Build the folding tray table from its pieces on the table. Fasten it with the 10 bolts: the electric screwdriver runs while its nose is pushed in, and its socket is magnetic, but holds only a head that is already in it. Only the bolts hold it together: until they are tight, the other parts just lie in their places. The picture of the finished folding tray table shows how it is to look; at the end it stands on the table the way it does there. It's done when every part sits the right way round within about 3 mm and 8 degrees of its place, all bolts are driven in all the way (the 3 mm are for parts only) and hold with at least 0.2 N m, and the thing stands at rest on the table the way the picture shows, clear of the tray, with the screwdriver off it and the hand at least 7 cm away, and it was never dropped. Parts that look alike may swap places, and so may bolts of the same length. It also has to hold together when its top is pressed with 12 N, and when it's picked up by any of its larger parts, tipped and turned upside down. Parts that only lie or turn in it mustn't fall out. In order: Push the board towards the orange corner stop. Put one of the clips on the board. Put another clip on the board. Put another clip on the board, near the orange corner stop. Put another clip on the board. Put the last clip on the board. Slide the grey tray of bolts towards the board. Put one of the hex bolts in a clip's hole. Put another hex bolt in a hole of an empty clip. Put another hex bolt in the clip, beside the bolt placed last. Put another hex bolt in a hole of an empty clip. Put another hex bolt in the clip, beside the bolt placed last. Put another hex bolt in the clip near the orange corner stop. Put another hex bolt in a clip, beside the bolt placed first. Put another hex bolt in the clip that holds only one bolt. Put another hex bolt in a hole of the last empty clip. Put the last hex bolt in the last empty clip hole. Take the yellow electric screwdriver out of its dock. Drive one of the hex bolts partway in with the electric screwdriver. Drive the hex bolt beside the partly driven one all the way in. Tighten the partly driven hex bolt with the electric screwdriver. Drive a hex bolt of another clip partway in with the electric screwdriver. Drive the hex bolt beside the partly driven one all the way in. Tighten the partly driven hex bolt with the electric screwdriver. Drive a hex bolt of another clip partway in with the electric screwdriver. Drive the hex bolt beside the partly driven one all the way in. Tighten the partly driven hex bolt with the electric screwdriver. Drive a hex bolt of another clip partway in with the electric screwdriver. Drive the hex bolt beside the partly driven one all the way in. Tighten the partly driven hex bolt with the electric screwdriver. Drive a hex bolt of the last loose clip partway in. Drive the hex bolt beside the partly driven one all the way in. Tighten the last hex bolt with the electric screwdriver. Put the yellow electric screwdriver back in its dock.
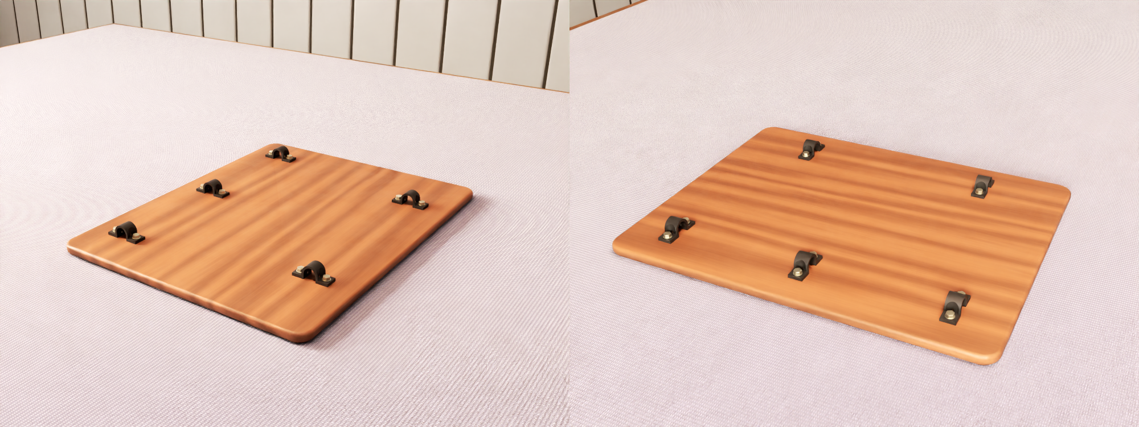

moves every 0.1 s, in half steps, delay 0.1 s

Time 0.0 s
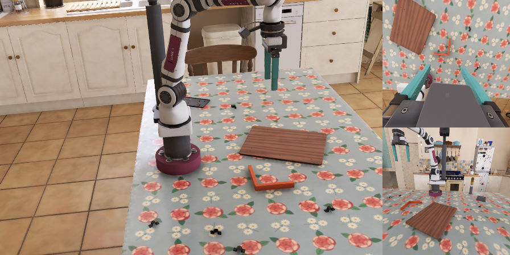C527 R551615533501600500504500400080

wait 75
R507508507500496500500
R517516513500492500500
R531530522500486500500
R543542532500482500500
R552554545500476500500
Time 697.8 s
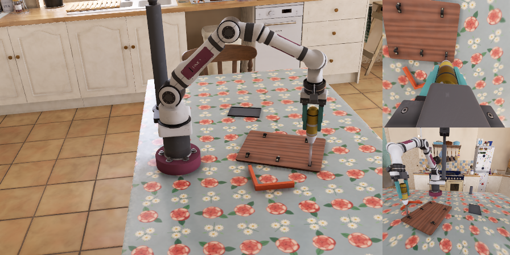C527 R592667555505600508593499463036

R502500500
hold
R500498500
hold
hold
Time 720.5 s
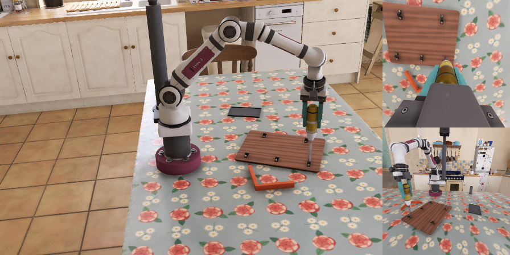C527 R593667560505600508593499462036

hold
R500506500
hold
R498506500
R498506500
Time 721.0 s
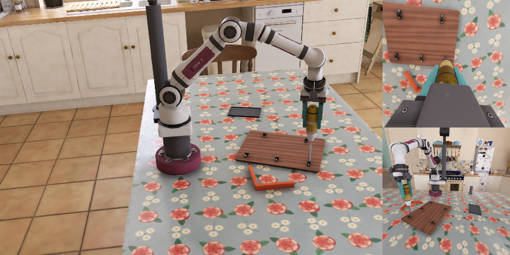C527 R593668560504600508593499462036

hold
R498506500
R498508500
hold
hold
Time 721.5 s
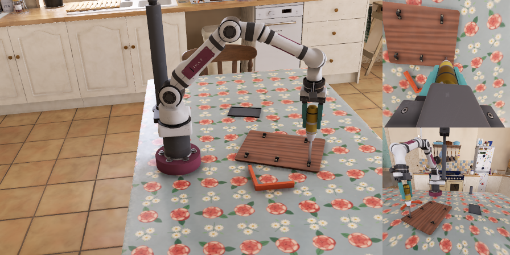C527 R593668560505600508593499462036

hold
hold
R500508500
hold
hold
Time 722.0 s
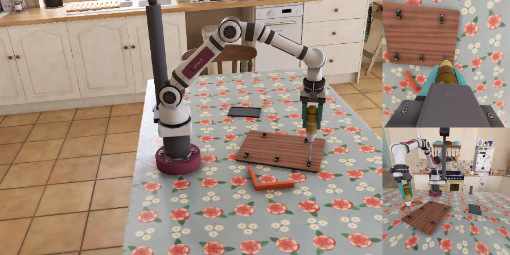C527 R593669560504600508593499462036

hold
hold
hold
R498508500
hold
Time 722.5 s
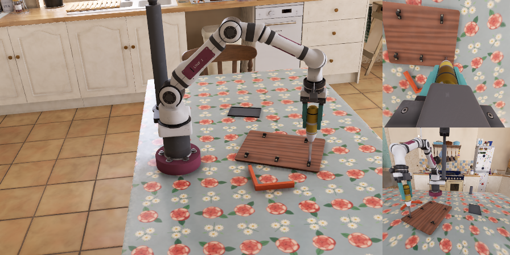C527 R593669560504600508593499462036

hold
hold
hold
hold
hold
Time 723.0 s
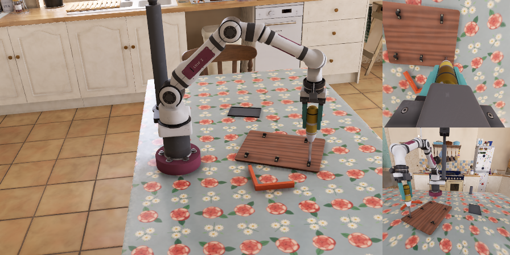C527 R593669560505600508593499462036

hold
R498508500
hold
hold
hold
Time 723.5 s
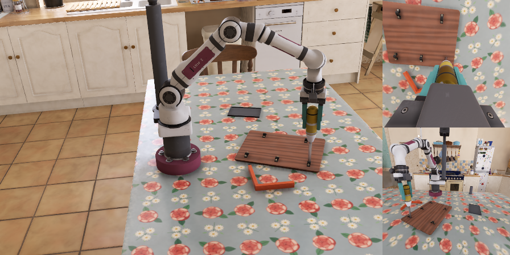C527 R593669560505600508593499462036

hold
hold
hold
hold
hold
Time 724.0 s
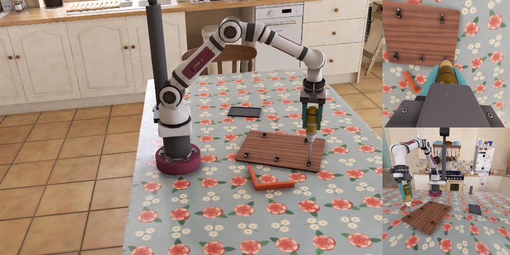C527 R593669560505600508593499462036

hold
hold
hold
hold
hold
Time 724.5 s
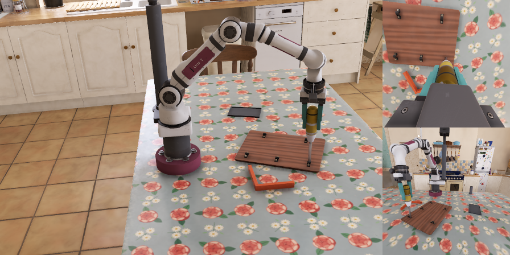C527 R593669560505600508593499462036

R498506502
R491500506498500498500
R480494510497500495500
R470498512496500491500
R464502515496500489500
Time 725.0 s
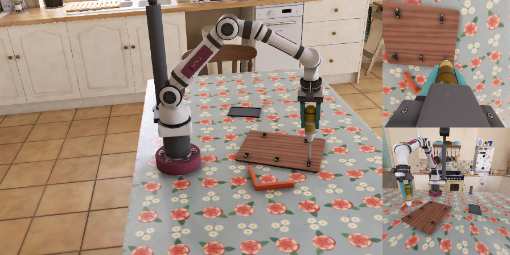C527 R591668561509599506592494462036

R462506514493498487500
R462508514493498485500
R464510513493500485500
R470510514494500493500
R474510511494498493500
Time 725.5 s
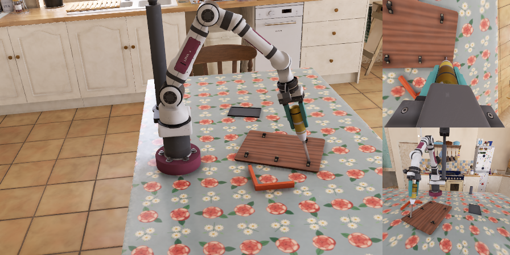C527 R582670565533594496587468463036

R477508509496498493500
R485506505499500494500
R493500504500500498500
R497494505500500500500
R501490504
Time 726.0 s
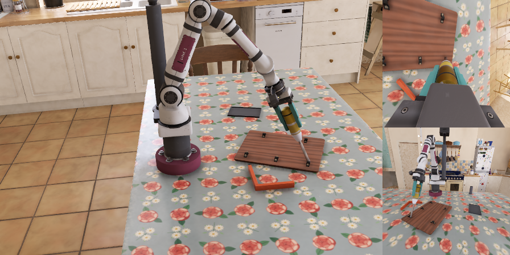C527 R579671566542591493584459465036

R504488501
R504488497
R506486491501502504500
R511484483502502510500
R520484480506500519500
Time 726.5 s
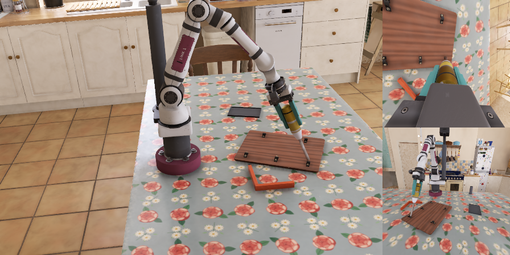C527 R580668566540591493585460465036

R527484474511500524500
R531484471514500528500
R530484469514500528500
R529490472511500526500
R525496474509500523500
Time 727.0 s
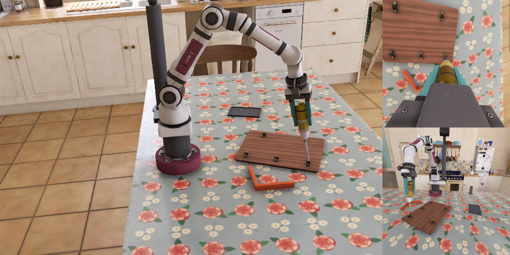C527 R586665559517598502591485462036

R516498480507500515500
R510498488506502509500
R505498495
R502496498500500502500
hold
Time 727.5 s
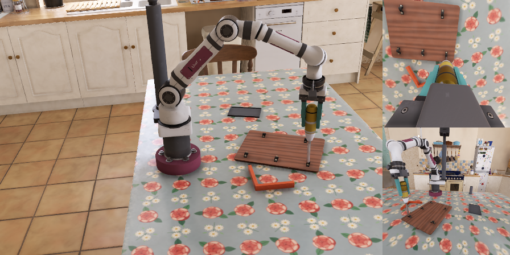C527 R590664555504600508592500462036

hold
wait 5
R498500500
R498504502
R498506502
R498508502
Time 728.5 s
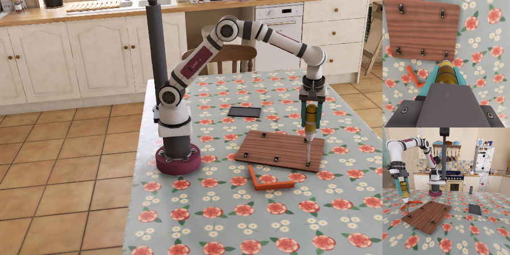C527 R590665555504600508592500462036

R500508500
R500508500
R500508500
R500510500
hold
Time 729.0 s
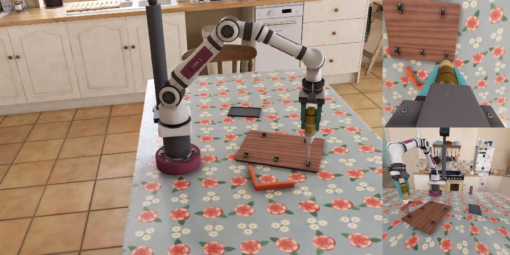C527 R590667555504600508592500462036

hold
hold
R498506500
hold
R498506500
